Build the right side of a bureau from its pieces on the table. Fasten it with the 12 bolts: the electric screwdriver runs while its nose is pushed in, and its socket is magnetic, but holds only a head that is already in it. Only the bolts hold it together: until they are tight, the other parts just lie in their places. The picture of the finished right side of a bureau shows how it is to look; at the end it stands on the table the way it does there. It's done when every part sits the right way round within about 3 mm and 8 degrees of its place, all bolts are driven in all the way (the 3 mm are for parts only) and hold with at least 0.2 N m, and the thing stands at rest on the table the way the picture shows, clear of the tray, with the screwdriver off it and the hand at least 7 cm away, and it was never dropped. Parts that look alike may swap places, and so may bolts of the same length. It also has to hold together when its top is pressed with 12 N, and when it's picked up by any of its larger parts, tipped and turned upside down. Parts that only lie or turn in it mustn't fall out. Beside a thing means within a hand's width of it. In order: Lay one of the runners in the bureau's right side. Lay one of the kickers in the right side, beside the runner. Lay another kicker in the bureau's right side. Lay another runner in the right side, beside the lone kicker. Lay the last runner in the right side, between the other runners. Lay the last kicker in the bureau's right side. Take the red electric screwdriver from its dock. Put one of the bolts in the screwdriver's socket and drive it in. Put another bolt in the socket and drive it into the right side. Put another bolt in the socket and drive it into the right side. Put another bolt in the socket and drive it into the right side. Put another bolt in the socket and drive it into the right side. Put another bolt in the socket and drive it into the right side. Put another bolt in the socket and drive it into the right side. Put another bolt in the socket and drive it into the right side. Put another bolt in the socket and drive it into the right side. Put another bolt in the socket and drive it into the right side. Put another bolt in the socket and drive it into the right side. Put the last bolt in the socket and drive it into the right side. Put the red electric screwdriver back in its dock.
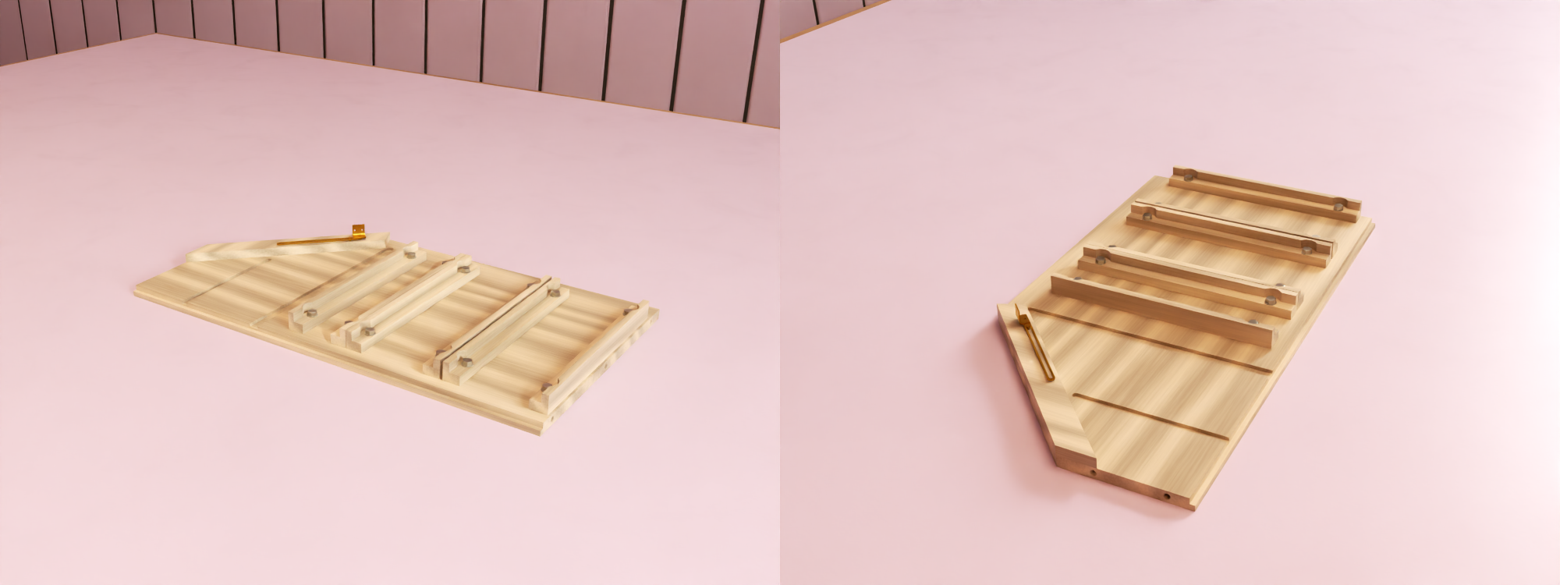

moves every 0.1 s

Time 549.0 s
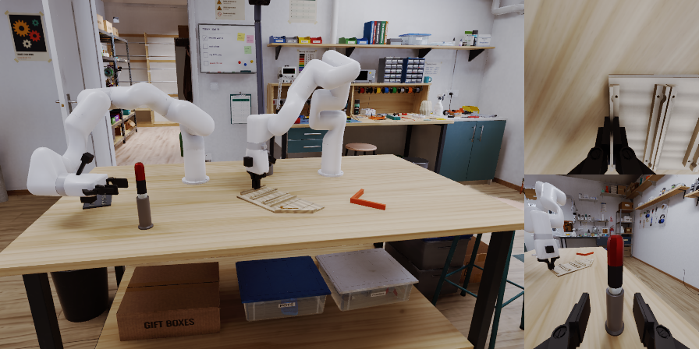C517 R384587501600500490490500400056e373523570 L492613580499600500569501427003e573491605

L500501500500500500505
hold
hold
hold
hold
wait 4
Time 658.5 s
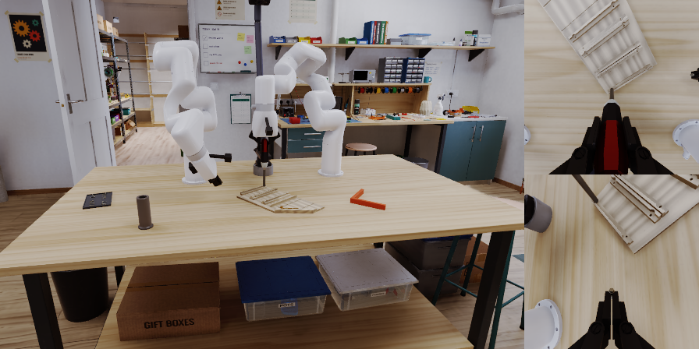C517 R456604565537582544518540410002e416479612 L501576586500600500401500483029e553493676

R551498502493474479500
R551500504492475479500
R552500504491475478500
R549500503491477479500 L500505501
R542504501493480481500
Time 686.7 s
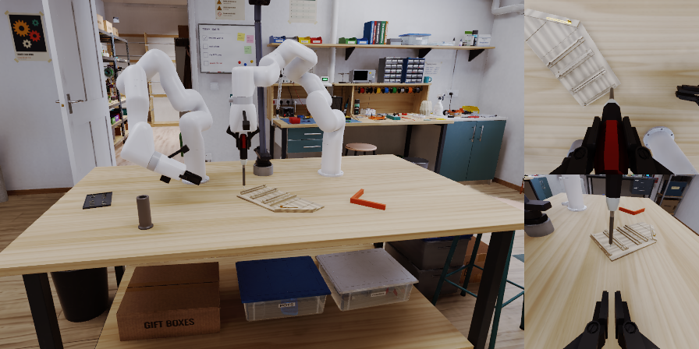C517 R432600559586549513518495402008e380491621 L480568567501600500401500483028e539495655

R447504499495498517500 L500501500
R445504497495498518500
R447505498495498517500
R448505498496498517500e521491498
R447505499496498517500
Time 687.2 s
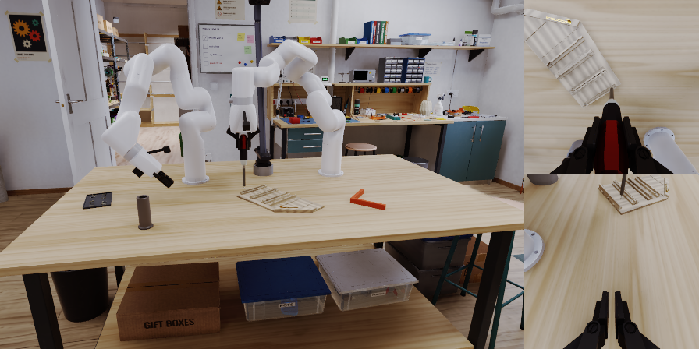C517 R404603558565575510523493403008e394484623 L480568567501600500401501483028e539495656

R445505498495497518500
R446506499496497517500
R444506497496498518500e504499499
R444506498496498518500
R445506498496498518500
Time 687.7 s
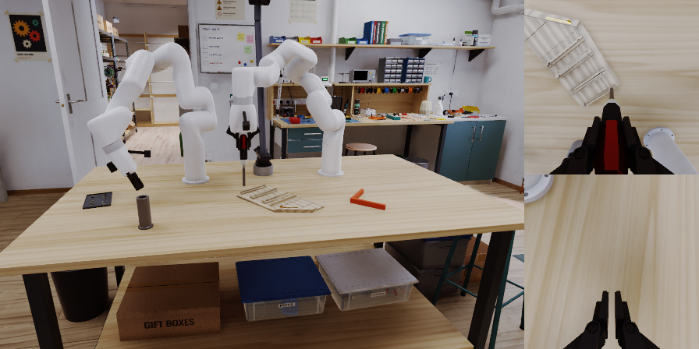C517 R375606558539592506530494405008e399482622 L480568567500600500401500483028e539495656

R446506497496497518500
R446506498496498518500
R446505498496498518500
R450504498496498517500
R453504499497498516500
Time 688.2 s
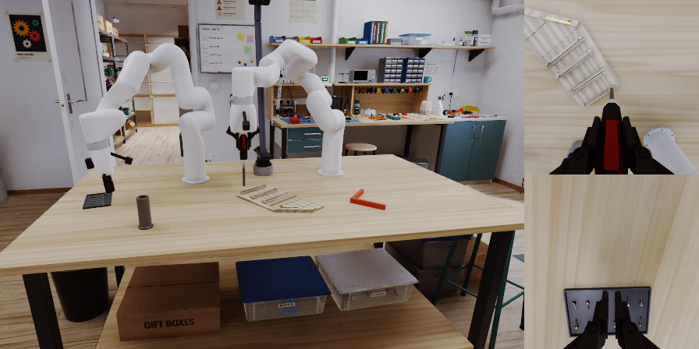C517 R347608557509600501535498406008e396483620 L480568567500600500401500483028e539495656

R464504499498498513500
R476502498498499509500
R490502498499499505500
hold
hold
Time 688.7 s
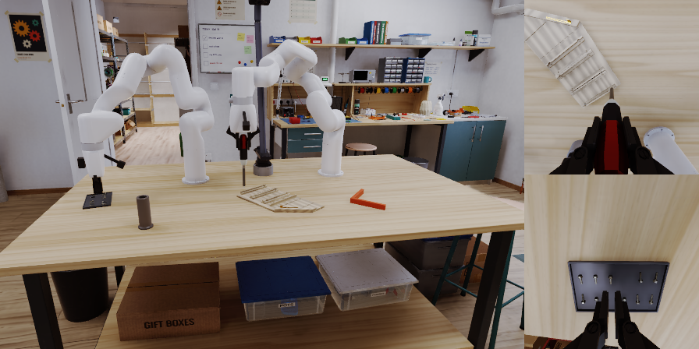C517 R338609557498600499536500407008e393484620 L480568567501600500401500483028e539495656

R501500500
hold
R500500500
hold
hold
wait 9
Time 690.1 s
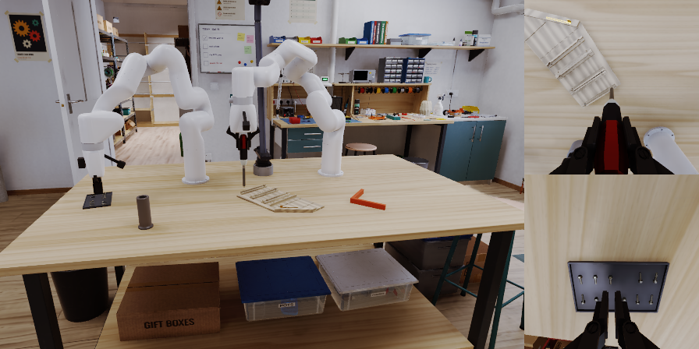C517 R338609557498600499536500407008e393484620 L480568567501600500401500483028e539495656

hold
hold
hold
hold
hold
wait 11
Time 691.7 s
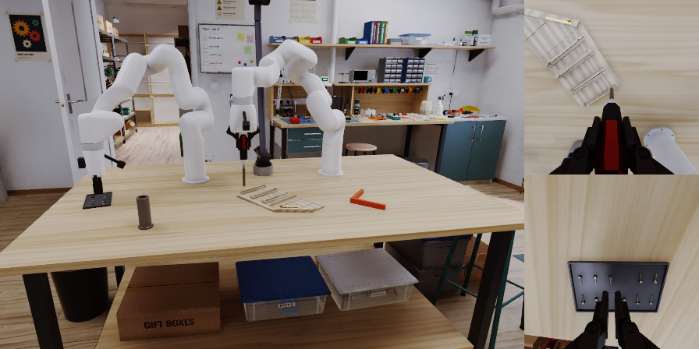C517 R338609557498600499536500407008e393484620 L480568567501600500401500483028e539495656

hold
hold
hold
hold
hold
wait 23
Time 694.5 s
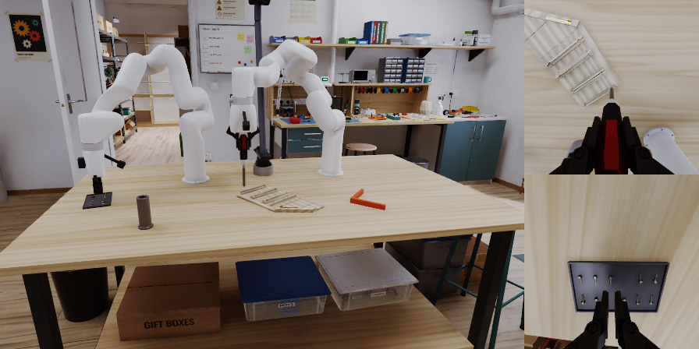C517 R338609557498600499536500407008e393484620 L480568567501600500401500483028e539495656

hold
hold
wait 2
R500503500e499500498 L500501501
R500507501500499500500 L500503502
R500511501500498500500 L500505502
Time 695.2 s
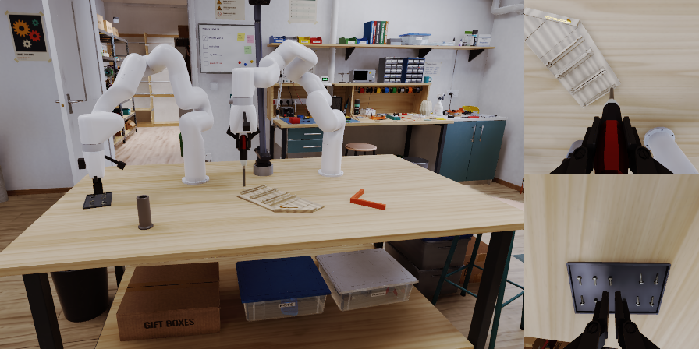C517 R338610557498600499537500407008e392485619 L480569567500600500401500483028e539495656

R500513501500498500500 L500505502
R500511500 L500505502
R500507501500499501503 L499504501
R500504500500499501503 L499503500
R501503500500500500503 L500503499
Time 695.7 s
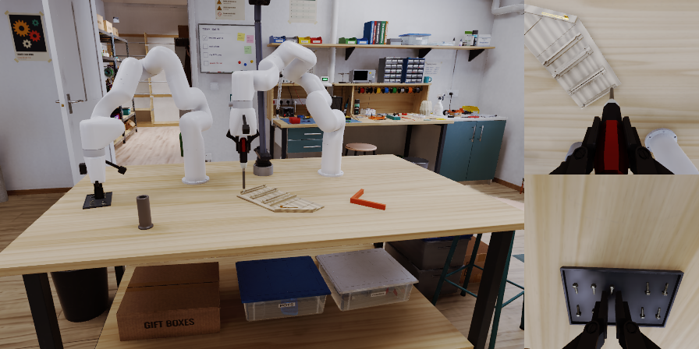C517 R338615557497600499539500408012e388487620 L480572568501600500401501483028e538496656

R500502500500500500496 L500502499
R500501500 L499501500
hold
L501499500
R501500500
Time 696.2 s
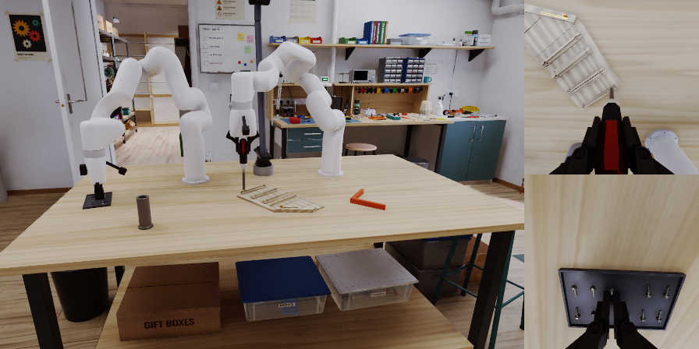C517 R338616557497600499539500408005e387487620 L480573568501600500401501483028e538496656

R503500501 L500499501
R503500502
R501500501500500500495 L498500500
L499500499
R500500500 L500500499
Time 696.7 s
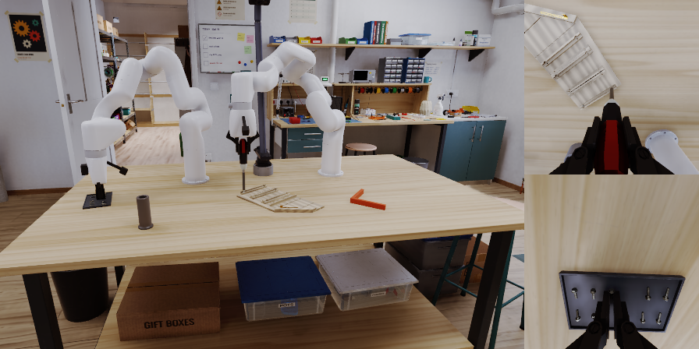C517 R339616558497600499539500408005e388487620 L479573568501600500401501483028e538496656

L501499499
L502499500
hold
L500500501
hold
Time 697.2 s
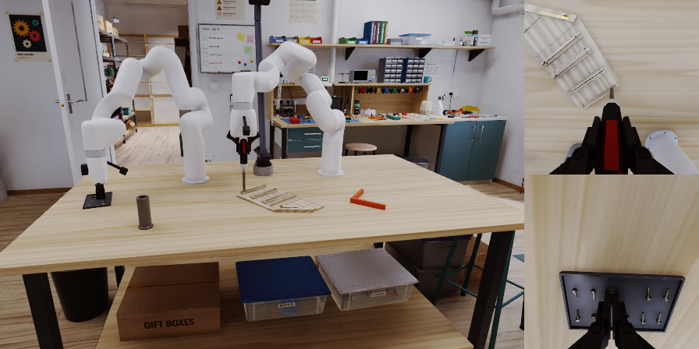C517 R339616558497600499539500408002e388487620 L480573568500600500401500483028e538496656

L500501500
hold
L500500499
hold
hold
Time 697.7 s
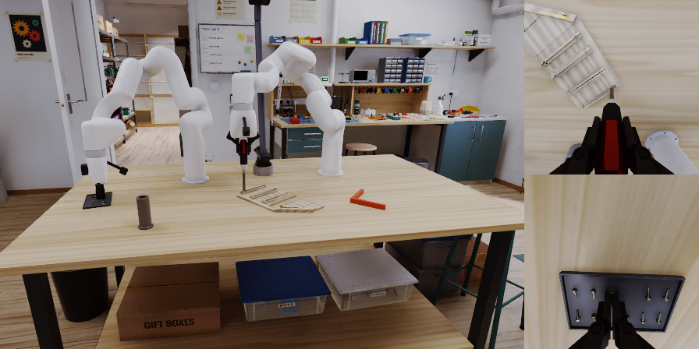C517 R339616558497600499539500408002e388487620 L480574568501600500401500483028e538496656

hold
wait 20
R500498500
R500495500
R501488498
R503482495500500499500
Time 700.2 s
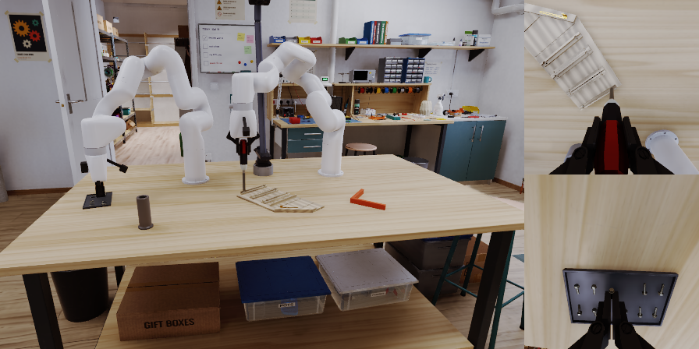C517 R339612557497600499539500408002e390486620 L480574568501600500401500483028e538496656

R508481486500500498500e516493493
R514484477501500497500
R521488465502499497500
R523493459503500497500
R527497455503499496500
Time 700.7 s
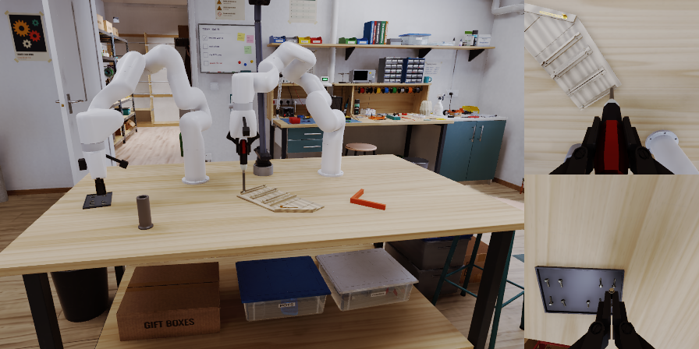C517 R349606541503600502540501408002e391485616 L480574568500600500401500483028e538496656

R528497454503499495500e478512483
R528496455502499495500
R527495456502500496500
R526495455502500496500 L500501500
R525494455502499496500e486516472 L500503501
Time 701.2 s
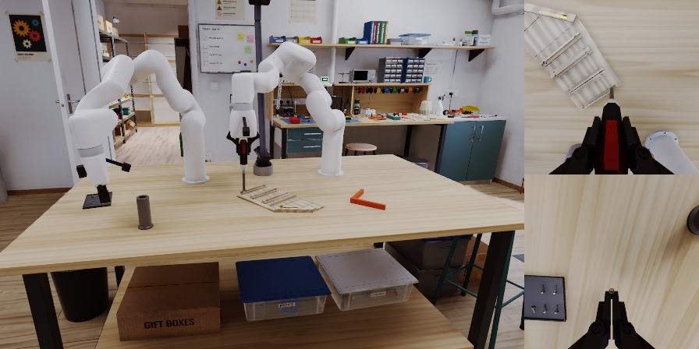C517 R363604517511599506541501409002e380492606 L480574568500600500401500483028e538496656

R526495455502499496500 L500504501
R528495453502499496500 L500504500
R526497454503499496500 L500504500
R526496453502499496500e496524461 L500506500
R527496454502499496500 L500507500
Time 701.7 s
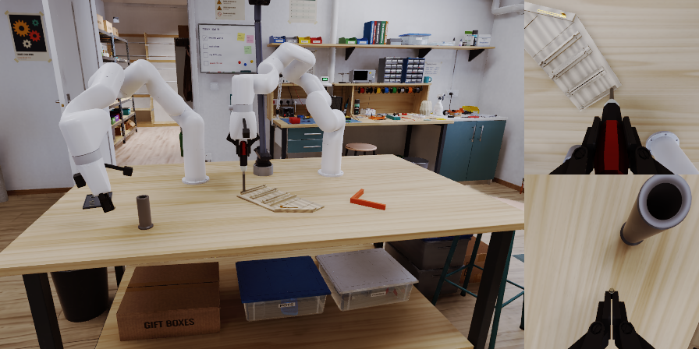C517 R377601492519598511542502409002e375503588 L480575568501600500401501483028e537496656

R528495453502499496500
R525496454502500496500
R526494452502500496500e515531456 L501505501
R527494450502499496500
R529495450502499496500
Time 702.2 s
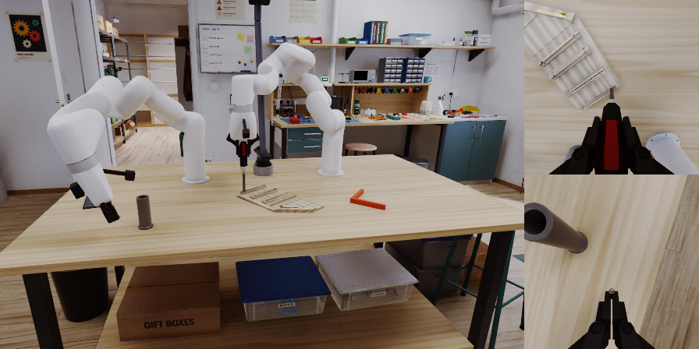C517 R391599467526595515544502410002e380520565 L480575568501600500401501483028e537497656

R526497459502500496500
R527496466502499496500
R529498484502499497500 L500506500
R533501505502499497500
R532500519501500496500e477468520
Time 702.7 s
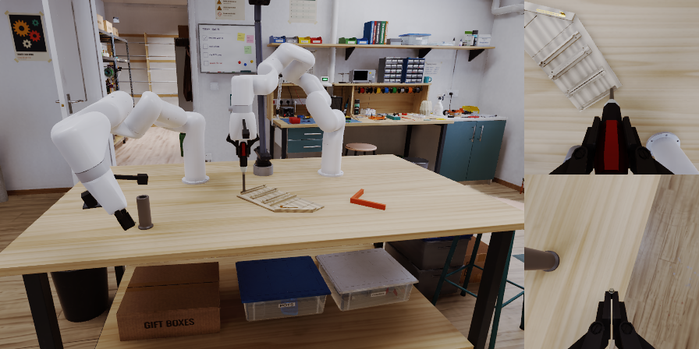C517 R407598459532593519545503411002e394535551 L480576568501600500401501483028e537497656

R535501531501500495500 L500505501
R537503539502500495500
R535503542502500495500e480469528 L500505501
R536501541502500495500
R536502541502500495500
